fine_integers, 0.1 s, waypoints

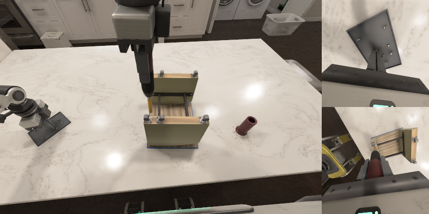R 347 10 1126, 0 0 -100, 99 -14 0, 30. L 439 459 775, 0 0 -100, 98 20 0, 2. Base. Head -4 53. Camera 114 -5 1307, 60 -4 -80, -7 -100 0
34679,967,112600,-23743,-20572,9,2994,43922,45874,77503,19864,24290,1,154,0,0,0,-689,9234

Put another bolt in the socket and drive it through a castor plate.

34695,943,113168,-23675,-20691,38,1994,43927,45826,77406,19779,24313,-49,0,4,5,-5,-681,9077
